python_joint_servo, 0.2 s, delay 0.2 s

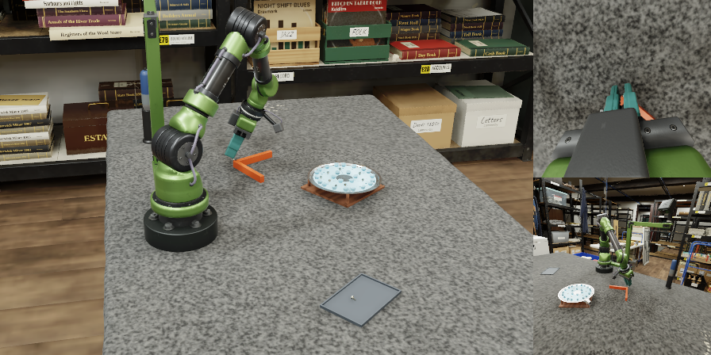R joints -27 37 30 106 -8 60 -133, 175 348 808, -41 12 -90, 26 96 0, 11. Camera -90 -1337 1534, 19 88 -43, 98 -21 1
arm.servo_j([-0.475, 0.640, 0.519, 1.846, -0.136, 1.043, -2.326])
arm.gripper.move(0.011)

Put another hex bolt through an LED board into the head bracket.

arm.servo_j([-0.726, 0.520, 0.385, 1.930, -0.300, 0.884, -1.982])
arm.gripper.move(0.014)
